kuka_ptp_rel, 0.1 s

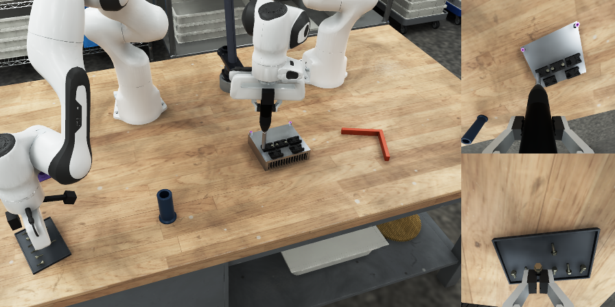R joints -16 33 -18 122 21 28 28, 527 -683 45, 0 0 -100, 97 22 0, 3. L joints 23 9 25 130 -6 42 32, 417 -38 203, 1 0 -100, 34 94 0, 34. Camera 1307 -427 917, -70 22 -68, 30 95 0

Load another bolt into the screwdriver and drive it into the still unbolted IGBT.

R: GRIP(5.7)
L: GRIP(0.0)
